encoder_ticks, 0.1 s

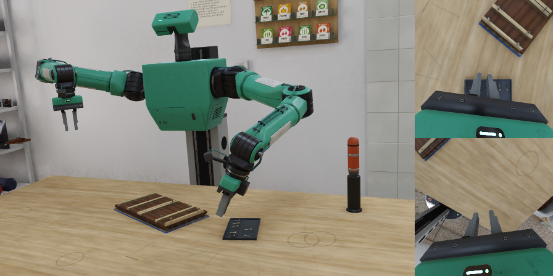R joints 120 61 -111 120 -74 88 12, 481 -292 272, -1 0 -100, 70 -71 -1, 24. L joints 77 54 -88 66 111 -72 -80, 684 422 67, 3 -41 -91, -100 -8 0, 13. Torso joints 589. Base. Camera 1797 938 528, -88 -43 -19, -42 90 -8
3417,2739,785,3412,1203,3050,2180,24,2925,2667,1041,2800,3313,1223,1141,13,589,0,0,2048

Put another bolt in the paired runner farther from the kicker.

3417,2739,785,3412,1203,3050,2181,24,2872,2680,1091,2734,3402,1230,1071,13,589,0,0,2048
